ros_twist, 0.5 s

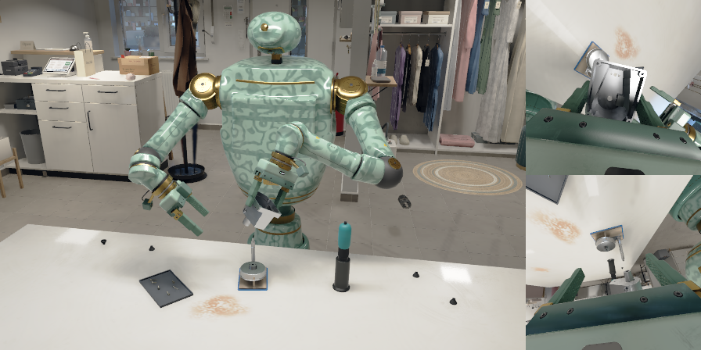R 471 -144 176, -12 68 -73, -99 -17 0, 110. L 433 22 217, 36 -34 -87, 52 -70 49, 74. Base. Camera 1554 244 735, -92 -18 -35, -19 98 0

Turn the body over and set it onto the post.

right_twist: {linear: {x: -0.002, y: -0.001, z: 0.000}, angular: {x: -0.01, y: 0.00, z: 0.00}}
right_gripper: {position: 0.110}
left_twist: {linear: {x: 0.019, y: -0.038, z: 0.001}, angular: {x: 0.83, y: 0.05, z: -0.61}}
left_gripper: {position: 0.064}
cmd_vel: {linear: {x: 0.000, y: 0.000}, angular: {z: 0.000}}
